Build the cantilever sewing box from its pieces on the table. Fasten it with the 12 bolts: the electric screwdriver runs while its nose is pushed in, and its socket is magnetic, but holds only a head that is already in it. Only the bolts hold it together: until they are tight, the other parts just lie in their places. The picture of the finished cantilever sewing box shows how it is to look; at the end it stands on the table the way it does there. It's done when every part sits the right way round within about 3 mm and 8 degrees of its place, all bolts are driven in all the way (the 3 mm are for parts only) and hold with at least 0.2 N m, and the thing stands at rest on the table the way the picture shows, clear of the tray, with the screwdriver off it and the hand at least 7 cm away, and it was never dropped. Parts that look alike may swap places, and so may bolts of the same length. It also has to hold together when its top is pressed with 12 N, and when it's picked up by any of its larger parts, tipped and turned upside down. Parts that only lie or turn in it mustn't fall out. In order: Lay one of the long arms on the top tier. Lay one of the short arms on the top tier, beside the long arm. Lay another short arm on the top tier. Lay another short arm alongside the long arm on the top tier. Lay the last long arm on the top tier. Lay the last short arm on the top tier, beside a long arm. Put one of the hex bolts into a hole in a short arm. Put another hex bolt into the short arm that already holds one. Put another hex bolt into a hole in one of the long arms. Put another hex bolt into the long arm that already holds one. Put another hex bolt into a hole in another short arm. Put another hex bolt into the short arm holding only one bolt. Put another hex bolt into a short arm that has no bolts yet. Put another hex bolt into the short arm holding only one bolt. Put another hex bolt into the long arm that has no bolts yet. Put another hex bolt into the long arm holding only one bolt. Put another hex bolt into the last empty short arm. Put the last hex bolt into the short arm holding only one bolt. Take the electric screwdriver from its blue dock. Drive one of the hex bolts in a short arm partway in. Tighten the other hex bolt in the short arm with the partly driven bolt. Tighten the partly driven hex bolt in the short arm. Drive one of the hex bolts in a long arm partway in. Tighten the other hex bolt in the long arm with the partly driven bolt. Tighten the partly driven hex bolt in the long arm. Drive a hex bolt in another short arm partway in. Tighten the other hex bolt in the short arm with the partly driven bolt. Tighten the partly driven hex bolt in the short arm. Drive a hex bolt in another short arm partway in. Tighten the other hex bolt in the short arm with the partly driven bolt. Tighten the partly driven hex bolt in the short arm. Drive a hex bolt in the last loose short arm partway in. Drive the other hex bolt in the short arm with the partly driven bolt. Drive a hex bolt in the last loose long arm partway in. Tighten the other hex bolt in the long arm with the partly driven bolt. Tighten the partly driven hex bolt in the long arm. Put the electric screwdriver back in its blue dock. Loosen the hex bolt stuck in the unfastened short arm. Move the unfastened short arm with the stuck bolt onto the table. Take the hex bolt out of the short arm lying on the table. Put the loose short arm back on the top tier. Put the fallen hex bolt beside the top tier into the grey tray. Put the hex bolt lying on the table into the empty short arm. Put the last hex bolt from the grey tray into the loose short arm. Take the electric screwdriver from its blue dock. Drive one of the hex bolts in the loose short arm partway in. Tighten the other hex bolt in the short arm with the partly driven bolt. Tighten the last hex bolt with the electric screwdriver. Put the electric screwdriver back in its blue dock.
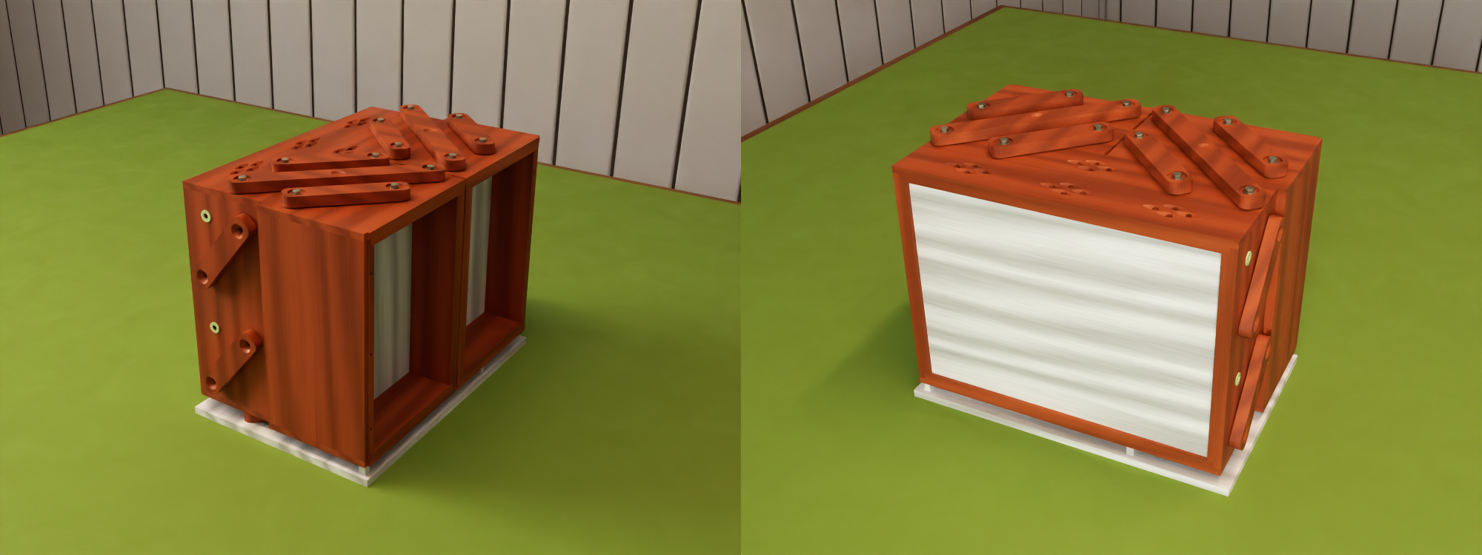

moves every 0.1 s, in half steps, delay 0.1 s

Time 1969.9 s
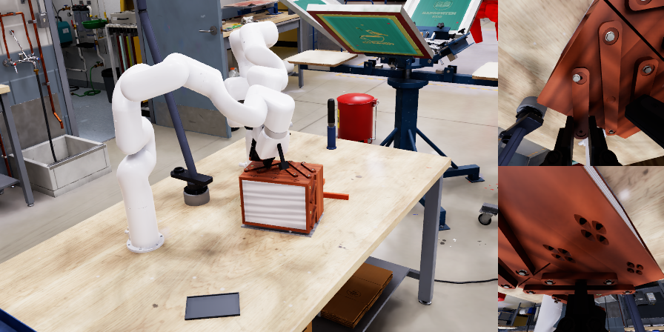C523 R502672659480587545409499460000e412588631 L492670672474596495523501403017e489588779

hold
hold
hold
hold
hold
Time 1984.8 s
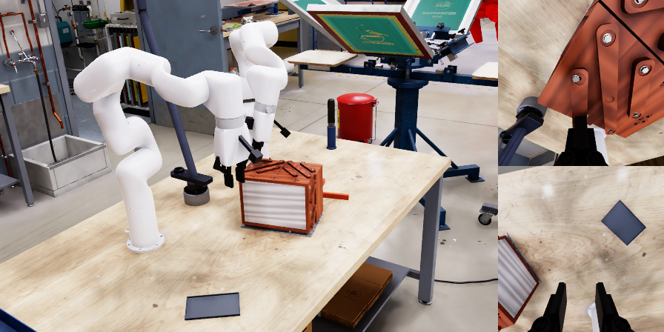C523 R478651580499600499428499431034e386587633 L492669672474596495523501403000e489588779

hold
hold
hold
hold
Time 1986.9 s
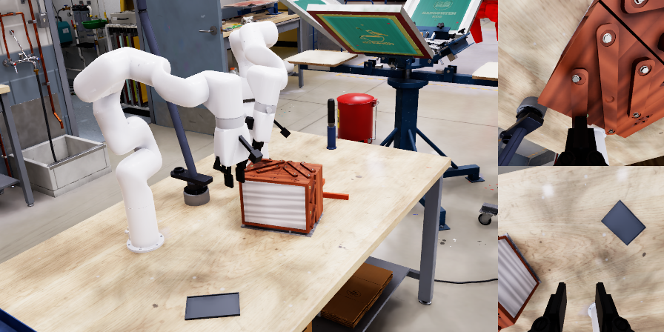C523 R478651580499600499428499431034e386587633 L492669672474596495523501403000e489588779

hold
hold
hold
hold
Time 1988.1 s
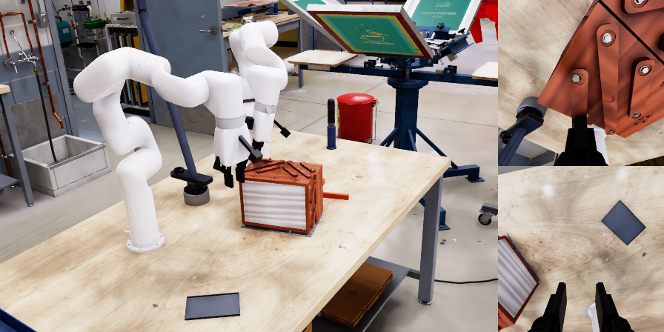C523 R478651580499600499428499431034e386587633 L492669672474596495523501403000e489588779

hold
hold
hold
hold
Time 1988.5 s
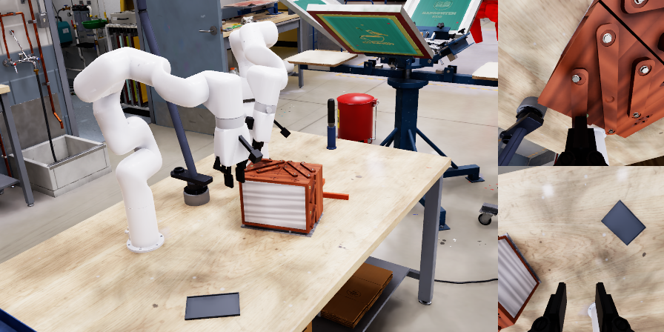C523 R478651580499600499428499431034e386587633 L492669672474596495523501403000e489588779

hold
hold
hold
hold
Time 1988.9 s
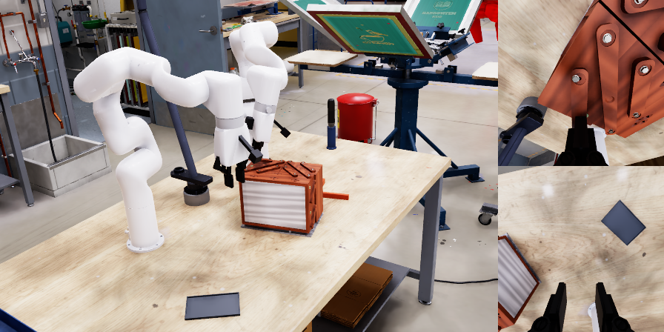C523 R478651580499600499428499431034e386587633 L492669672474596495523501403000e489588779

hold
hold
hold
hold
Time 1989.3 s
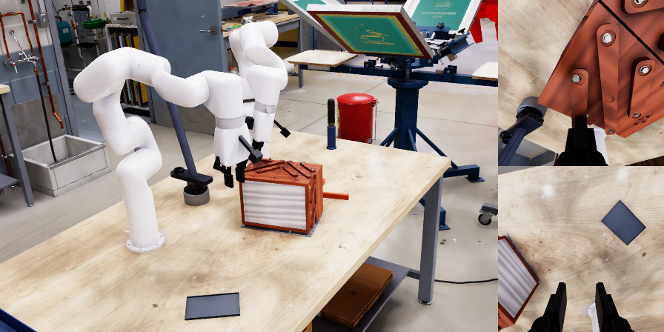C523 R478651580499600499428499431034e386587633 L492669672474596495523501403000e489588779

hold
hold
hold
hold
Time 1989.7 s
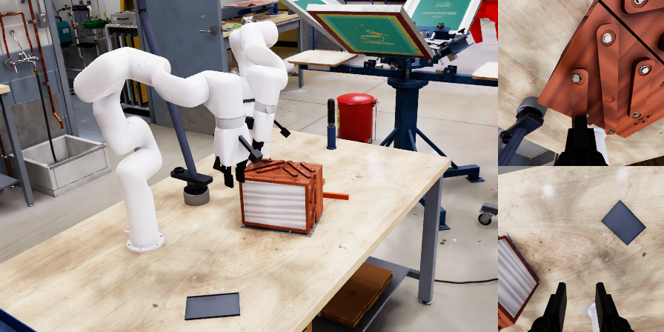C523 R478651580499600499428499431034e386587633 L492669672474596495523501403000e489588779

hold
hold
hold
hold
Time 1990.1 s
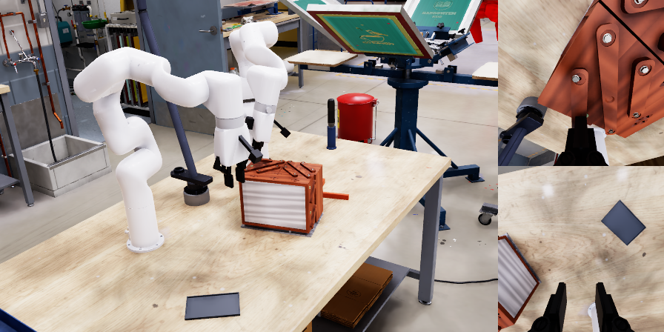C523 R478651580499600499428499431034e386587633 L492669672474596495523501403000e489588779

hold
hold
hold
hold
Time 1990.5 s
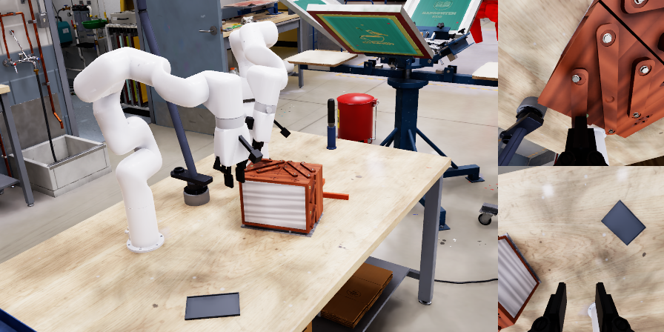C523 R478651580499600499428499431034e386587633 L492669672474596495523501403000e489588779

hold
hold
hold
hold
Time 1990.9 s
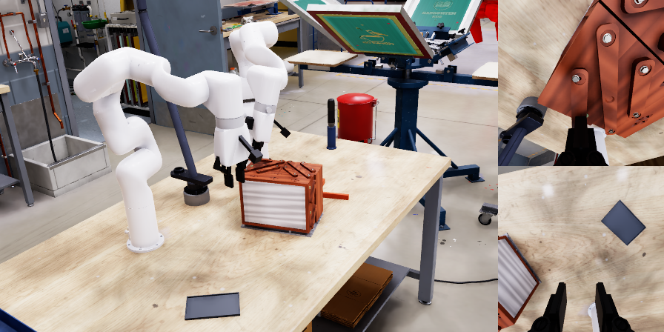C523 R478651580499600499428499431034e386587633 L492669672474596495523501403000e489588779

hold
hold
hold
hold
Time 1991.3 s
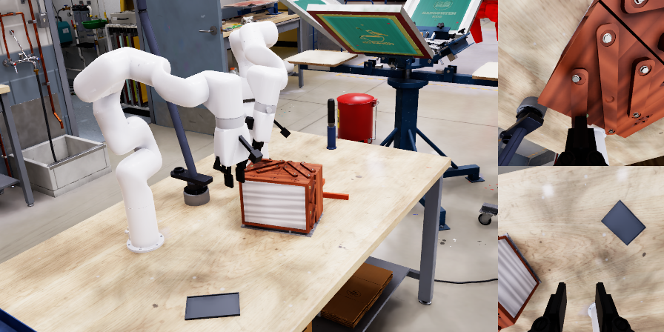C523 R478651580499600499428499431034e386587633 L492669672474596495523501403000e489588779

hold
L500496500500500500540
L500490500500500500540
L500482500500496500540
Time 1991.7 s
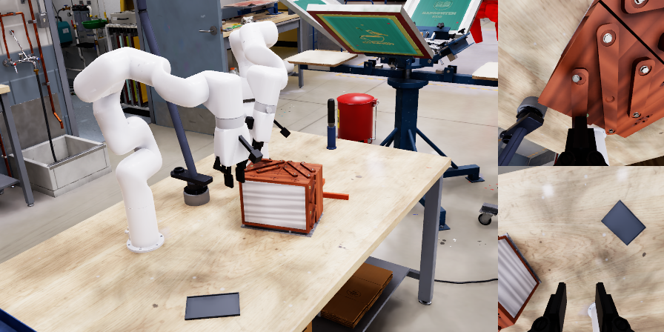C523 R478651580499600499428499431034e386587633 L492669672474596495523501403000e489588779

L502478502500492498540
L502480502502482496540
L504488504503472492540
L505496506505464489538
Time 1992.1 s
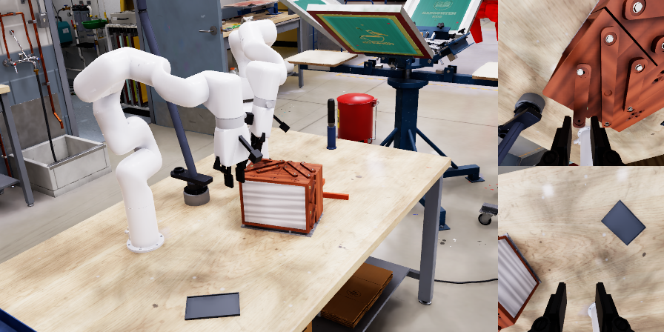C523 R478651580499600499428499431034e386587633 L492665673476597493532501405027e488588781

L505500508503460492500
L505500508503460492500
L507500507505462491500
L505500508507462491500
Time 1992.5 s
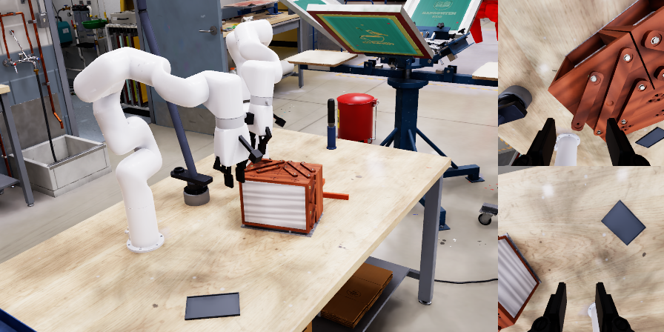C523 R478651580499600499428499431034e386587633 L493665674485598491556501417061e485590785

L507500507507460491500
L505500508507460491500
L505500508507462493500
L505500508507462493500
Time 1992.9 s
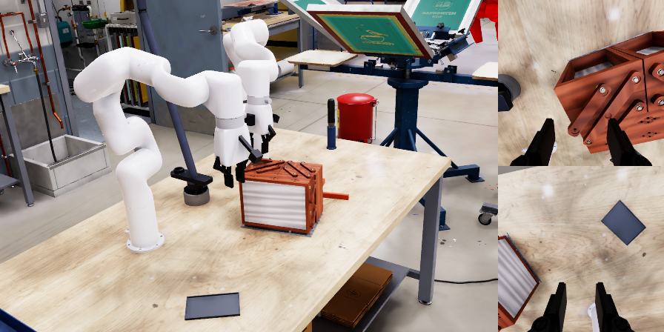C523 R478651580499600499428499431034e386587633 L494665676493599493577501437060e482590786

L505500508510462495500
L503500508510462495500
L505500508510462495500
L505500510510460495500
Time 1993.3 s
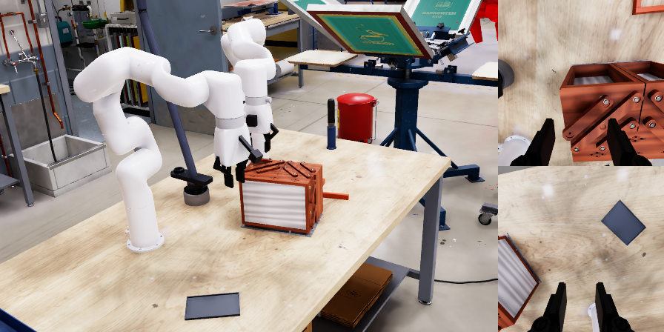C523 R478651580499600499428499431034e386587633 L495665677498600498592501460060e480590784

L505500508510460497500
L503500508510462497500
L505500508510462499500
L505498508510462499500
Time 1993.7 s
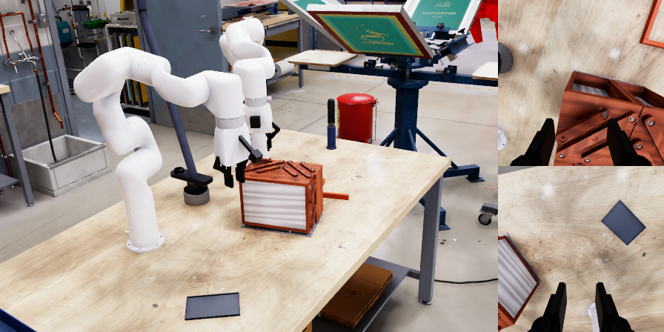C523 R478651580499600499428499431034e386587633 L496665679500600504599500487060e479590782

L505500510512460501500
L503502510510462501500
L505500508508464501500
L502500504508474501500
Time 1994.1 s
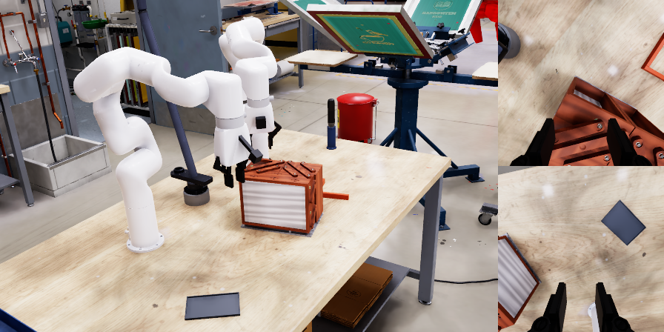C523 R478651580499600499428499431034e386587633 L497665681497599511599501515060e479589779

L500500502
hold
hold
hold
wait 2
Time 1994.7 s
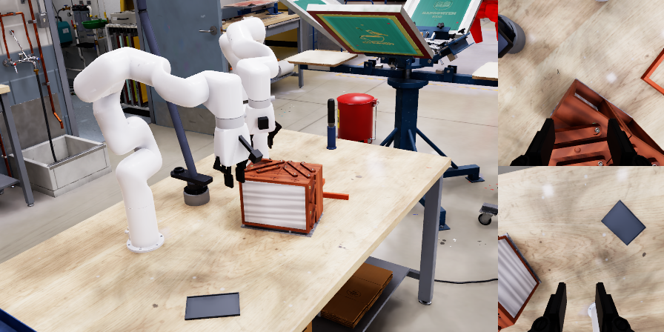C523 R478651580499600499428499431034e386587633 L497665682496599514597501523060e479589777

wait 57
L500500498498506498467
L500500496494520499500
L500500496492532499500
L499498494490536499500
L497500494490538499500
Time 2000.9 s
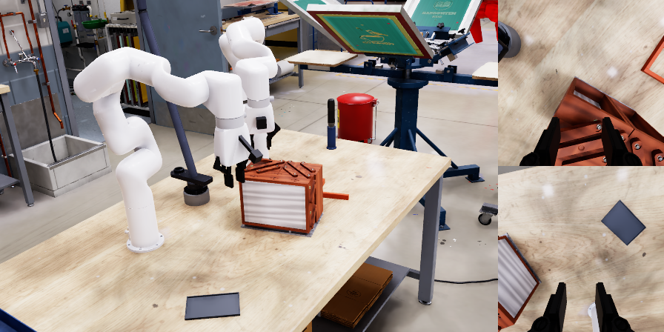C523 R478651580499600499428499431034e386587633 L497665681498599511599501511044e479589778

L499500492490538501500
L499500492492538501500
L499498494492536501500
L495500494490538503500
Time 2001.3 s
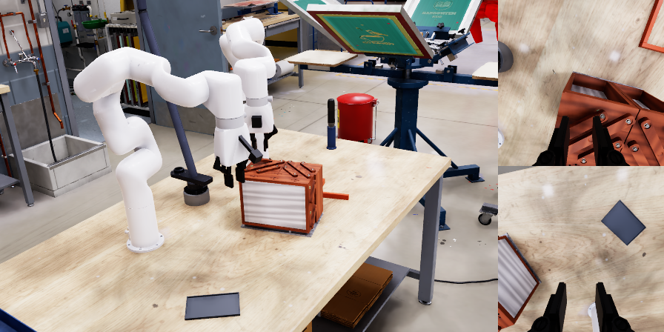C523 R478651580499600499428499431034e386587633 L497665679500600504599501484027e479590781

L497498492490538503500
L499500492490538505500
L497498492490538505500
L499500494490538505500
